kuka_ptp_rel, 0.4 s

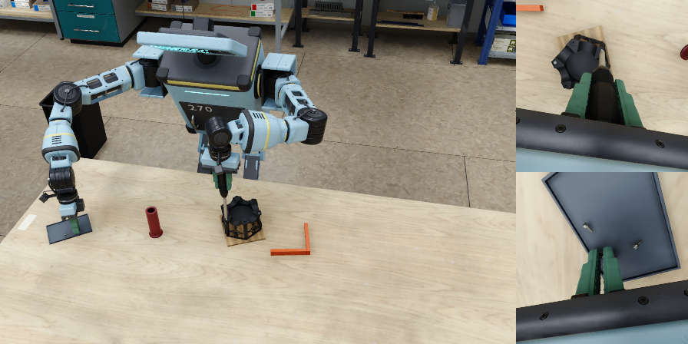R joints 124 45 -123 74 102 -52 -88, 621 -367 777, 17 7 -98, -91 -38 -18, 6. L joints 124 33 -81 93 -85 102 -119, 534 162 998, -1 0 -100, 0 -100 0, 28. Torso joints 380. Base. Camera 1744 590 2098, -75 -19 -64, -23 97 -3

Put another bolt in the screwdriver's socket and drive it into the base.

R: PTP_REL {A1 1.30, A2 1.85, A3 -0.57, A4 3.84, A5 -1.75, A6 0.07, A7 2.30}
R: GRIP(3.6)
L: GRIP(0.0)
